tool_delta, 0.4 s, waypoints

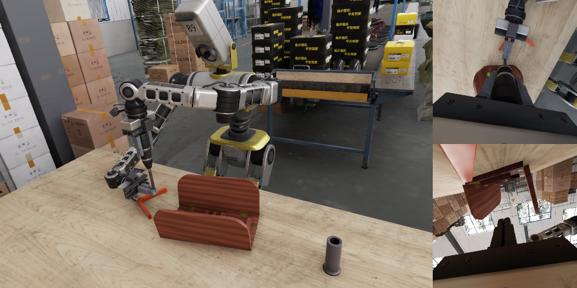R -291 596 889, 86 1 -51, 51 0 86, 3. L -283 421 884, 0 100 0, 51 0 86, 37. Base. Camera 1462, -4 43 90, 100 10 0

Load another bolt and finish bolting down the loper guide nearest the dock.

R490499499500499500503 L500500501500501500463 B500500500
